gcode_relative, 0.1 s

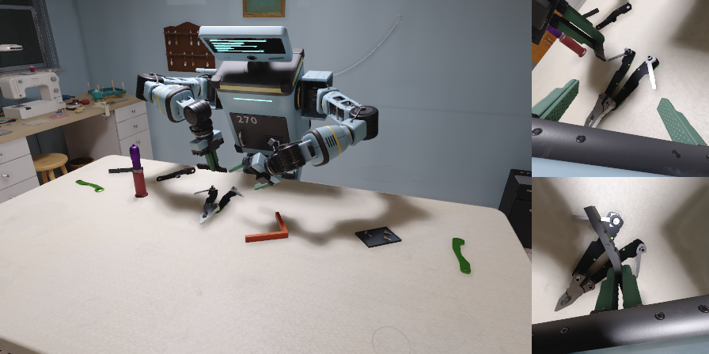R 491 -24 129, -15 16 -98, -92 34 20, 7. L 528 109 120, -20 -83 -53, -49 55 -67, 110. Base. Camera 1523 535 601, -86 -30 -40, -33 94 0

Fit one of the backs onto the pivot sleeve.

T1 G91 G1 X4.0 Y-5.6 Z-2.5 A-1.8 B-0.2 C-6.7 S0.0
